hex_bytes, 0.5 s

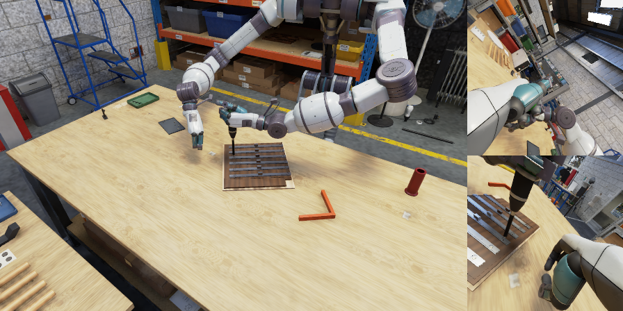R -178 783 1114, 0 100 -1, 14 -1 -99, 0, tips 24 43 133, 27 74 135, 9 54 93. L -62 597 1141, -62 -8 78, 78 1 62, 0, tips 83 -118 98, 32 -52 93, 7 -45 84. Base. Camera 844, -2 60 80, 100 3 0

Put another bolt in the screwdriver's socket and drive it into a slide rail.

800800800800800800FED8008008008008008008008008007A88428077D57EA827FFF800800800800800800800800800800800800
